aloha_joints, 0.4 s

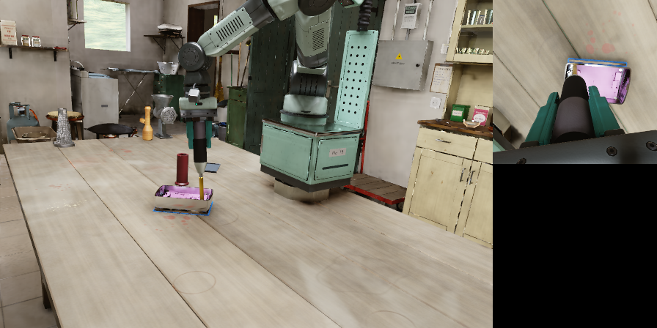R joints -48 50 -63 118 60 58 63, 408 -1 199, -5 8 -100, 92 -39 -8, 36. Camera 884 850 420, -58 -77 -27, -81 58 8
[-0.843, 0.875, -1.106, 2.058, 1.054, 1.015, 1.106, 0.39]

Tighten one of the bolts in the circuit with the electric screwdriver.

[-0.840, 0.878, -1.102, 2.060, 1.058, 1.010, 1.103, 0.00]
